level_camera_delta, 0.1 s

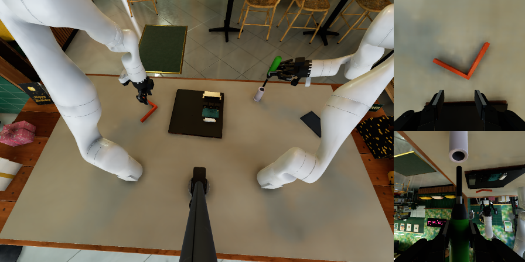R 389 578 626, -90 34 28, -30 -1 -95, 31. L -258 666 532, 0 100 0, 14 -1 99, 55. Camera 805, 0 89 45, 100 0 0

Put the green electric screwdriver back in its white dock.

R501511500500500500470 L500500500500500500500
